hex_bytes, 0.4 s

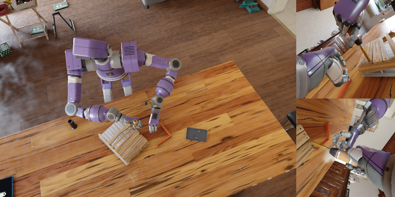R -152 1433 643, 47 34 -81, 86 3 51, 0, tips 66 96 78, 21 31 75, 5 28 62, -11 27 53. L -81 1531 695, -8 89 -45, 16 45 88, 2, tips 17 -34 106, 18 -60 108, 6 -43 74, -10 -40 66. Base. Camera 2397, -6 84 53, 100 7 0

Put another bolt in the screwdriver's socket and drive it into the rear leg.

7F982785080B87C794FFF800800800800800800800800800800800800800800800800800800F93800800800800800800800800800800800800800800800
